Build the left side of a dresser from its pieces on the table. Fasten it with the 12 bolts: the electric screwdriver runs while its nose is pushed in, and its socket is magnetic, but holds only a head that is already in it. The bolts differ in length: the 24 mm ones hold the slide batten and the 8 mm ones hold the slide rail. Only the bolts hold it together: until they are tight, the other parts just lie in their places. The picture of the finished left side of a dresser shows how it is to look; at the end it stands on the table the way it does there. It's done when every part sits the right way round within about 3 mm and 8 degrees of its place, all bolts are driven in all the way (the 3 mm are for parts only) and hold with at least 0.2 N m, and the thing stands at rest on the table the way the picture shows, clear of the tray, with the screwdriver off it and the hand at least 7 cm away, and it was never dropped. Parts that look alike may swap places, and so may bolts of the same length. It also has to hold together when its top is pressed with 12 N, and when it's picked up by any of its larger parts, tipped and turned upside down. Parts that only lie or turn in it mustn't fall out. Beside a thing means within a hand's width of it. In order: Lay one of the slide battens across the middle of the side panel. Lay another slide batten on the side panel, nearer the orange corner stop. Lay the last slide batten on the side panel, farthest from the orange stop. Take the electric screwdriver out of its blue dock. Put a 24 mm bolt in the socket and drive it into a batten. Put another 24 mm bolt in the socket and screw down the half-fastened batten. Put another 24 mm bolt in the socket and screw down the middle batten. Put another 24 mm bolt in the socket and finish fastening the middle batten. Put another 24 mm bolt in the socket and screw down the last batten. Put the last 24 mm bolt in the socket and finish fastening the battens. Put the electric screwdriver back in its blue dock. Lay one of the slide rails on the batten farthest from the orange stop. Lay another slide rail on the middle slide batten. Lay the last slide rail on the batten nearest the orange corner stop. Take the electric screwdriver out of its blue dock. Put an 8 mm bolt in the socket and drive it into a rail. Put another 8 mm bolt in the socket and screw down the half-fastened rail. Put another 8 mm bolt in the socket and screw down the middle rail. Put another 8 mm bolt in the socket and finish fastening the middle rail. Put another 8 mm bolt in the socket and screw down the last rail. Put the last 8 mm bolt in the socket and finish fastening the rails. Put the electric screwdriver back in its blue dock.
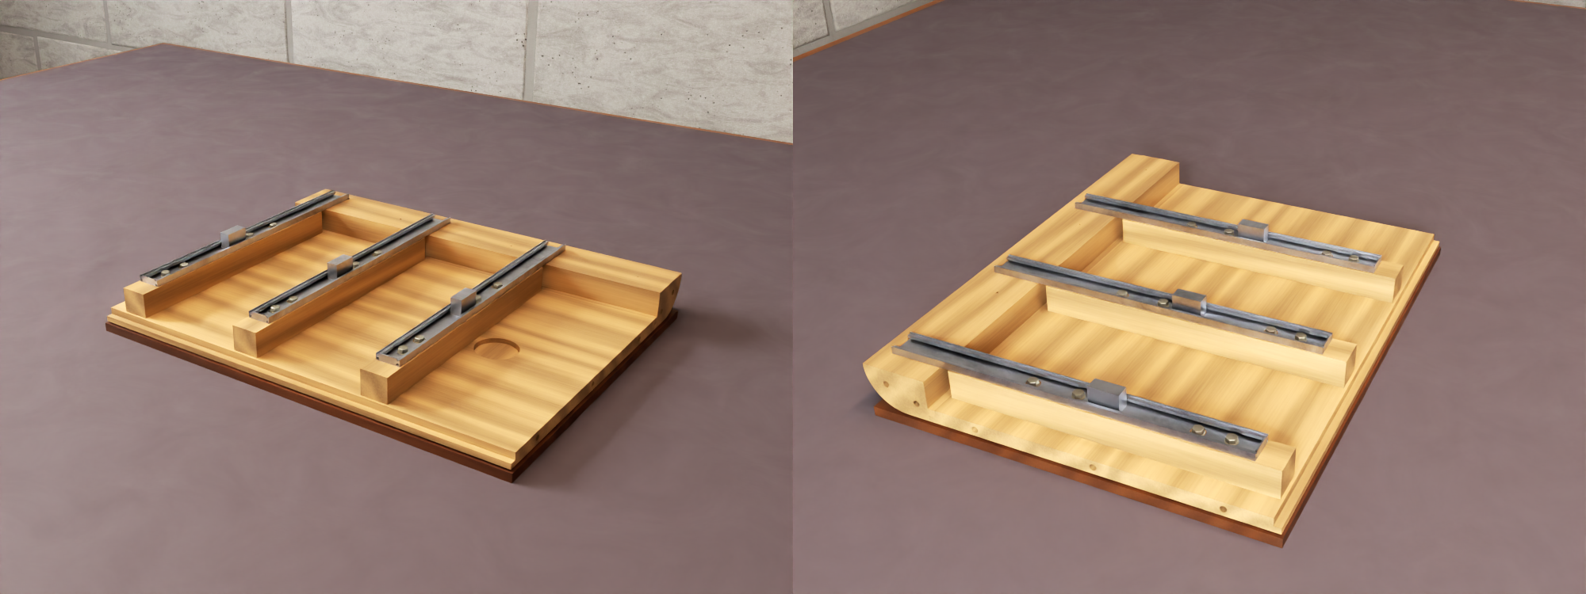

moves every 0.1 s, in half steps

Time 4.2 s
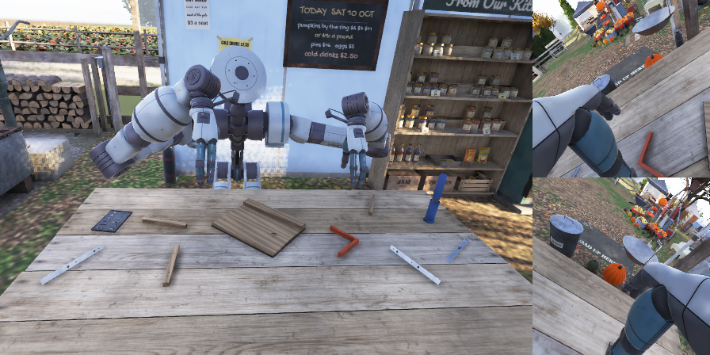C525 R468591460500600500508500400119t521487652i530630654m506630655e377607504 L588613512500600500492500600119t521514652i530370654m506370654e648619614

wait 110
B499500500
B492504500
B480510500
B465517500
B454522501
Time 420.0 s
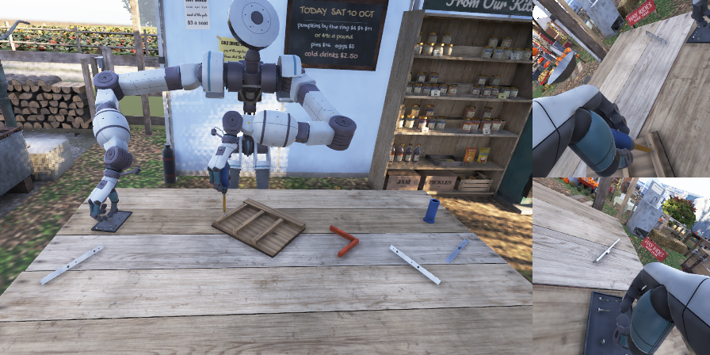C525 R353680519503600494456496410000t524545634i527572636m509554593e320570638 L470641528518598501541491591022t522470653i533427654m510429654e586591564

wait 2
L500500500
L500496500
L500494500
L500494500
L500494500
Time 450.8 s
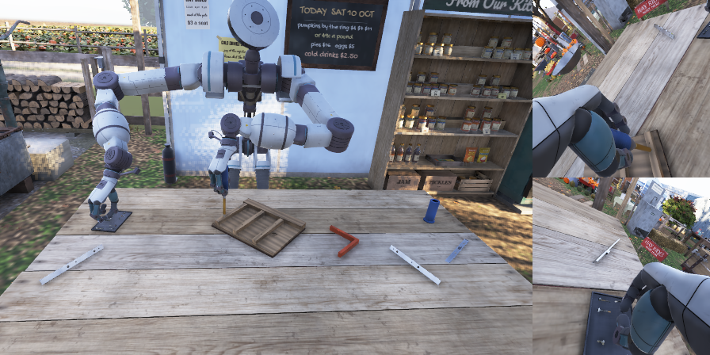C525 R353680519503600494456496410000t524545634i527572636m509554593e320570638 L470644528518598503533491594021t522470653i534427654m509429655e585594564

R514508491500504500500
R523514485500506500500
R528516483500508500500
R527516487499508502500
R518514492
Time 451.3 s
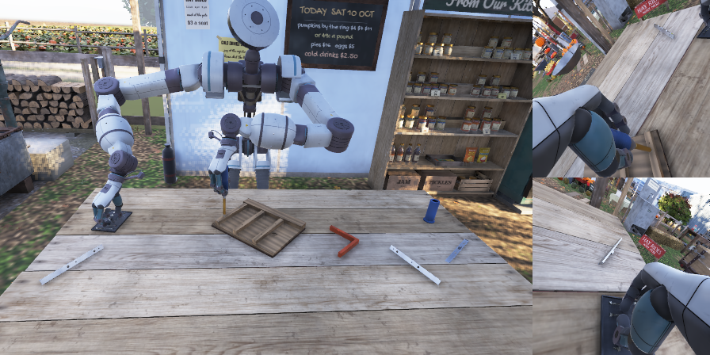C525 R359683516503600494451496413000t524545634i527572636m509554593e322577634 L470644528518598503533491594021t522470653i534427654m509429655e585594564

R510514497
R503512499 Li497515494
R500510500
hold
hold
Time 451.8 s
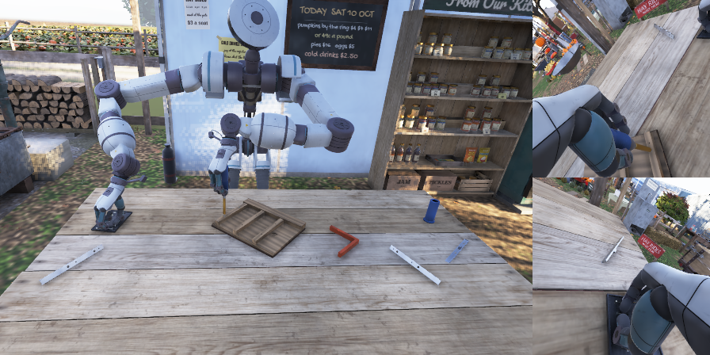C525 R360685515502600493451495413000t524545633i527572636m509554593e323580633 L470644529518598503533491594021t521470653i534427654m509429655e585594564

Rt500499500
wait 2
Rt500502500i500498500
Rt500505500i500495500
hold
Rt500504500i500495500
Rt500500499i500499500 Lm500509496
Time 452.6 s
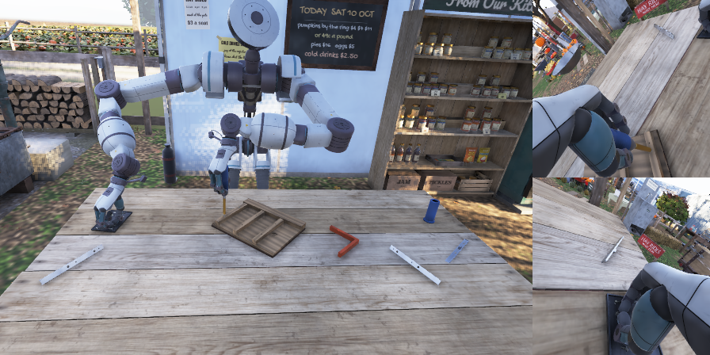C525 R360685515502600493451495413000t524549633i527567636m509554593e323580633 L470644529518598503533491594021t521470653i534427654m509429655e585594564

Rt501502499i501497499m500500497
Rm500499496
hold
R500498500t500502499i500498499m500500496
R502496501m500500496
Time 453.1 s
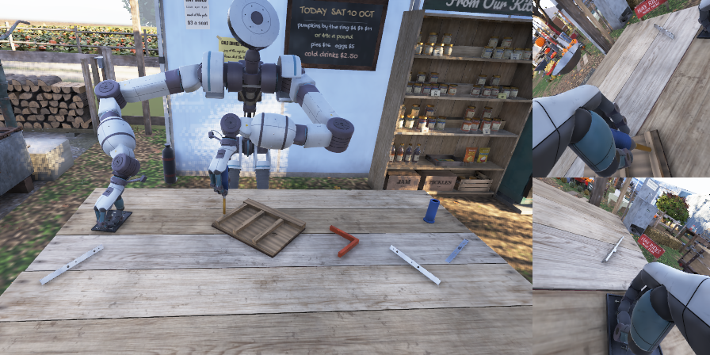C525 R360685515502600493451495413000t524550633i528566635m509553589e322580633 L470644529518598503533491594021t522470653i534427654m509429655e585594564

R500494500m500500496
R500494500m500500496
R500494500
Rm500501498
Rm500502498
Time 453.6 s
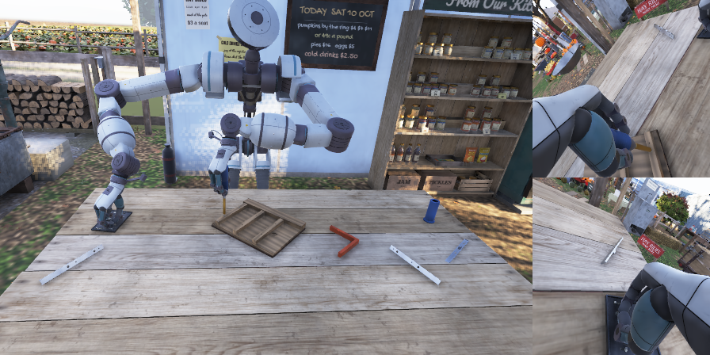C525 R360684515502600493451495413000t524550633i528566635m509554583e322579634 L470644529518598503533491594021t522470653i534427654m509429655e585594564

hold
hold
hold
Lt503474492
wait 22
Lt502474492
hold
hold
R502496501 L500494500
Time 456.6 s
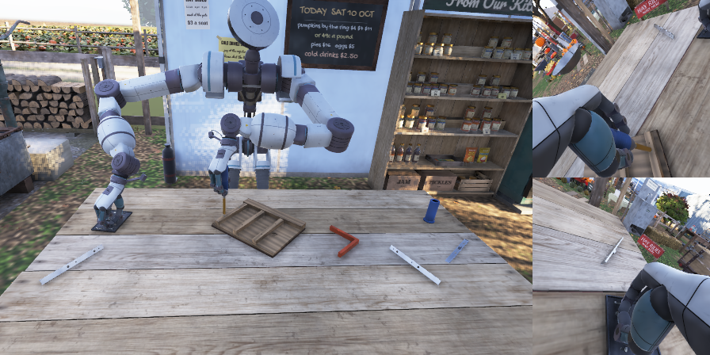C525 R360684515502600493451495413000t524550633i528566635m509555582e322579634 L470644528518598503533491594021t522470653i534427654m509429655e585594564

R502482501 L500480500
R506464500501500498500 L498464499500502500500
R515446500500500496500 L492450499500508500500e498468488
R530444499498498488500 L486446499500516500500
R557462497496494479500 L479446494500526500500
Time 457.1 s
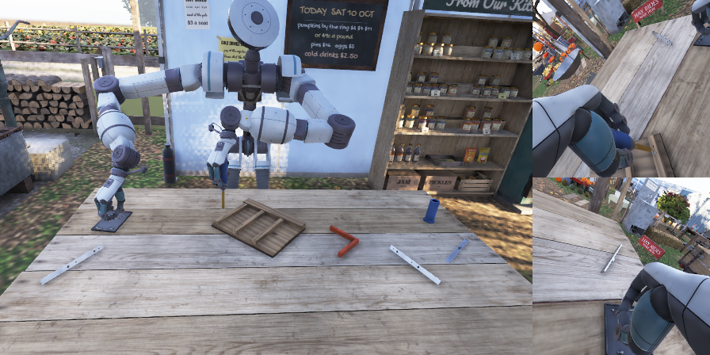C525 R363674515506600493451497413000t524550633i528566635m509555582e321574635 L469635528518598502538491592021t522470653i534427654m509429655e584588562

R579484497493490469500 L475450492500534500500
R592498496493488463500 L471452493502538501500
R592500496491488462500 L470450494502538501500e500464489
R591502498491490462500 L471448497501538503500t501474493
R590502501491490462500 L471448497499538502500
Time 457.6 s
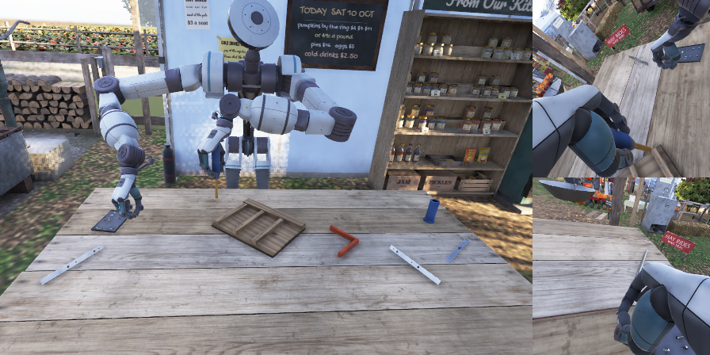C525 R387673514535593489459505409000t524550633i528566635m509555582e321576635 L462623526518598496566491575021t522470653i534427654m509429655e584580559

R587504502491490462500 L472452495500538500500
R585504504492490460500 L471454493502536501500
R578502503492490460500 L471454491501536503500
R576500504492492460500 L473454492501536503500e490472492
R572496507492494460500 L475454492502536501500
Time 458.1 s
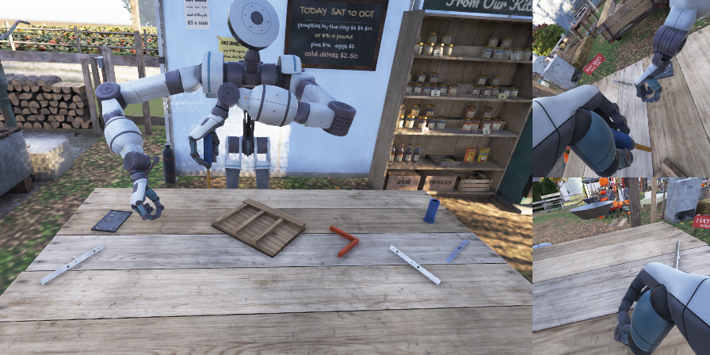C525 R409672515565575488470511405000t524550633i528566635m509555582e323583634 L454611524516598491587491549022t522470653i534427654m509429655e581574557

R572492509492494460500 L478458496502532501500
R571494511491494462500 L482474497500528500500
R566492511491494462500 L489488496500520500500
R561486514492494460500 L495504496
R555478513492494460500 L498514499
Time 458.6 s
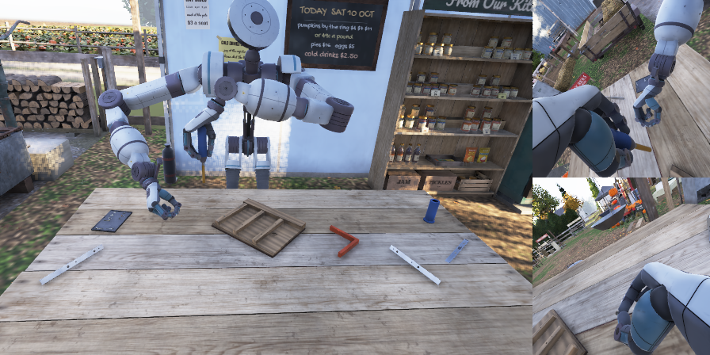C525 R428668518587549488479513403000t524550633i528566635m509555582e326592634 L450606523514598488595491530022t522470653i534427654m509429655e578571556

R552474516494496461500
R546470514494496461500
R539466516494496461500
R536464517492496460500e511530504
R536464517491498462500
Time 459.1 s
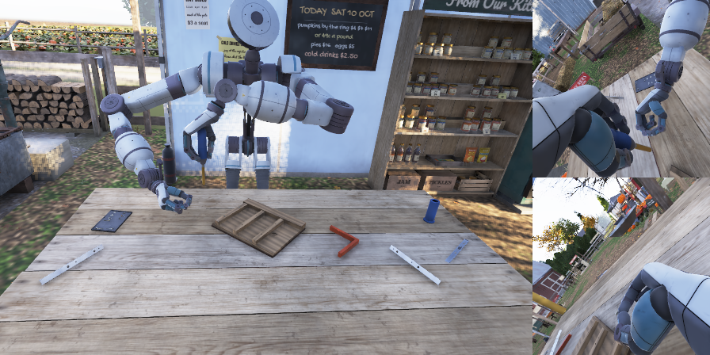C525 R440659522598516489487513402000t524550633i528566635m509555582e328597633 L450607523513598488595491530022t522470653i534427654m509429655e578572556

R535464516493498465500 Lt502473492
R536464512495498470500t501503499 L502500501
R538464508496498477500
R540466501497498486500
R538468498499500493500
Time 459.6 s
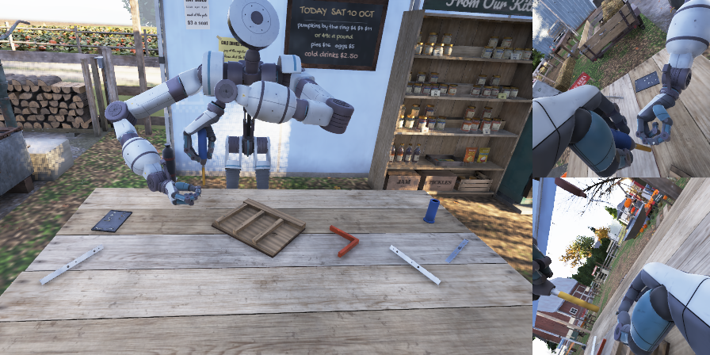C525 R448649525599494490491512401000t524550633i528566635m509555582e331605633 L450608523513598488595491530022t522470653i534427654m509429655e578572556

R529476498 L500498500500502500500
R519484501
R508494501
hold
hold
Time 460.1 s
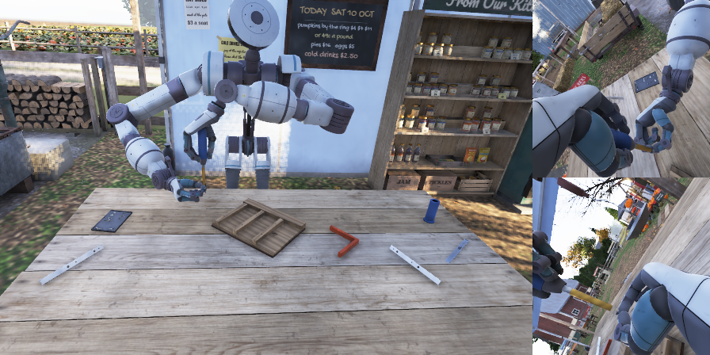C525 R453645524599492490491512401000t524550633i528566635m509555582e332608634 L450608523513598488595491529022t522470653i534427654m509429655e578572556

hold
hold
hold
hold
hold
hold
Lt503474493
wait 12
L503498503
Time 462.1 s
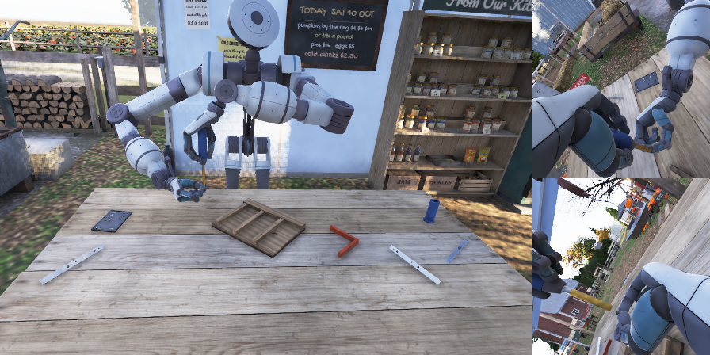C525 R453645524599492490491512401000t524550633i528566635m509555582e332608634 L450608523513598488595491529022t522470653i534427654m509429655e578572556

L507498505
L507502505
L503506503
R500498500 L499510504
Rt501503498 L497508501
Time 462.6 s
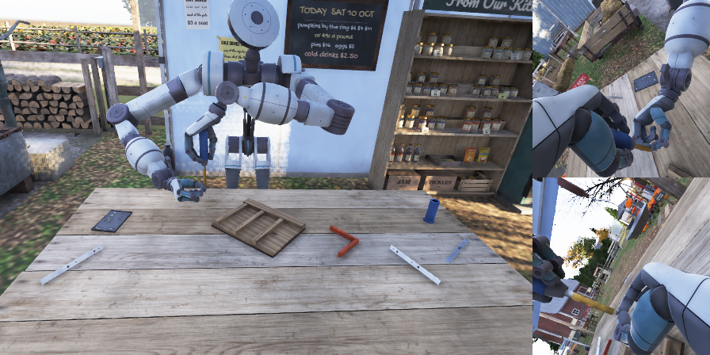C525 R453645524599492490491512401000t524550633i528566635m509555582e332608634 L451609524513598488595491529022t522470653i534427654m509429655e579573557

L497506501
L500502500
L500502500t502473492
L500502500
hold
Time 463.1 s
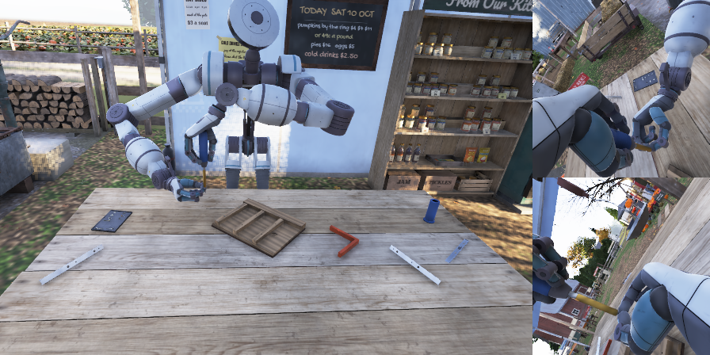C525 R453645524599492490491512401000t524550633i528566635m509555582e332607634 L451611524513598488595491529021t522470653i534427654m509429655e579574557

L500500500
hold
hold
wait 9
Ri500499500
hold
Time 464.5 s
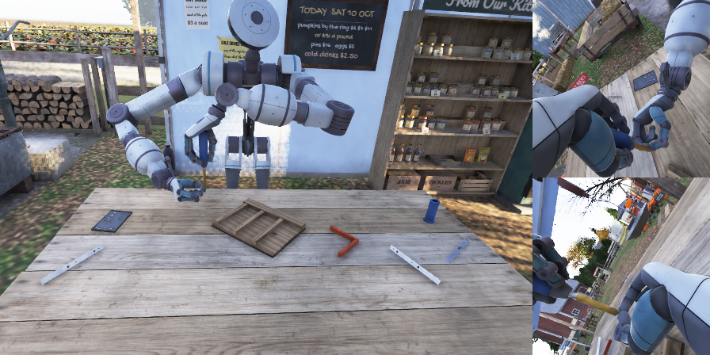C525 R453645524599492490491512401000t524550633i528566635m509555582e332607634 L451611524513598488595491529022t522470653i534427654m509429655e579574557

hold
hold
hold
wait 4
L499500502
L499502502
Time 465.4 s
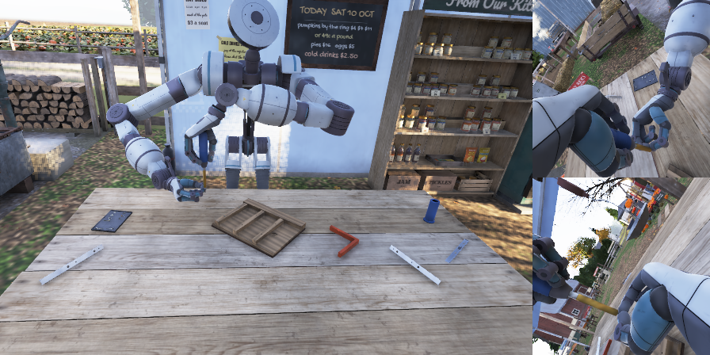C525 R453645524599492490491512401000t524550633i528566635m509555582e332607634 L451611524513598488595491529022t522470653i534427654m509429655e579574557

L499506502
L499506502
L497506501
L496508500
L497512501
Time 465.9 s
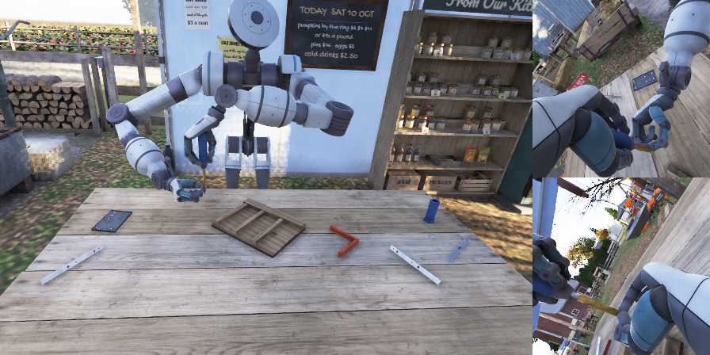C525 R453645524599492490491512401000t524550633i528566636m509555582e332607634 L451612524514598488595490529021t521470653i534427654m509429654e578575557

L499512502
hold
hold
hold
Ri501497499
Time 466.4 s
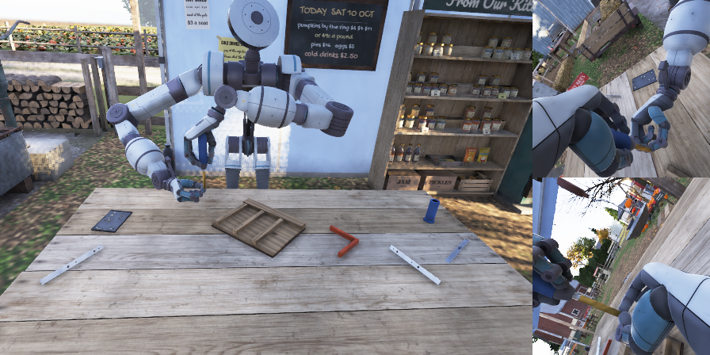C525 R453645524599492490491512401000t522550632i527567636m509555582e332608634 L450613524514598488595490529021t521470653i534427654m509429654e578575557

hold
hold
Ri500497499
hold
hold
